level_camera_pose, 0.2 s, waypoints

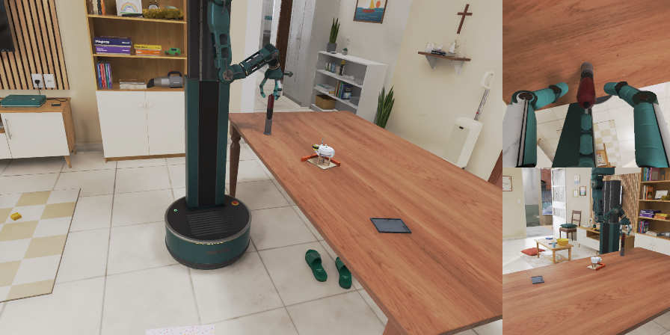R 145 405 1752, 0 100 0, -45 0 -90, 64, tips 0 -41 153, 35 20 153, -35 20 152. Base. Camera 627, 3 44 90, 100 -8 0
R536601688500600500455500410064t500500500i500500500m500500500 B500500500

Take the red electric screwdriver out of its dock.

R536607688500600500455500410068t500499500i502501500m498501500 B499500500
